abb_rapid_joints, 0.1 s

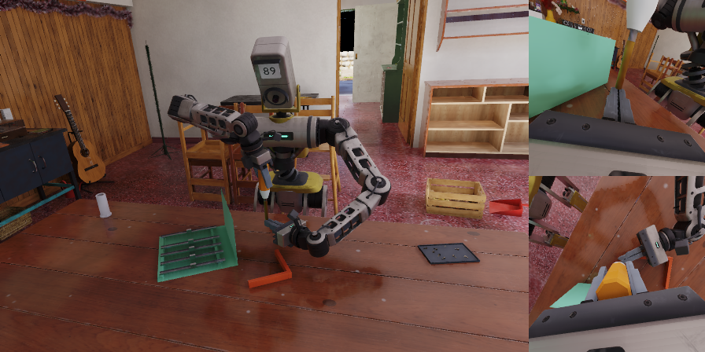R joints 121 17 -107 94 -46 76 112, 376 13 993, -18 19 -96, 69 72 1, 33. L joints 58 32 -81 72 -23 80 -106, 385 20 846, -52 -85 -3, -85 52 0, 1. Torso joints 324. Base. Camera 1347 304 1417, -89 -27 -37, -26 96 -6
T_ROB_R: MoveAbsJ [121.1,17.1,-106.6,93.8,-46.1,76.2,111.6], vmax, fine, tool0;
T_ROB_R: g_MoveTo 32.5;
T_ROB_L: MoveAbsJ [57.7,32.1,-80.7,72.0,-22.6,80.1,-106.1], vmax, fine, tool0;
T_ROB_L: g_MoveTo 1.5;
Set_torso [323.6];
Set_base [0.0,0.0,0.0];

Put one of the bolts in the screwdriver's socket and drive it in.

T_ROB_R: MoveAbsJ [121.2,16.8,-106.7,93.7,-46.4,76.2,111.7], vmax, fine, tool0;
T_ROB_R: g_MoveTo 22.6;
T_ROB_L: MoveAbsJ [57.6,32.1,-80.6,72.1,-22.3,80.2,-106.1], vmax, fine, tool0;
T_ROB_L: g_MoveTo 0.0;
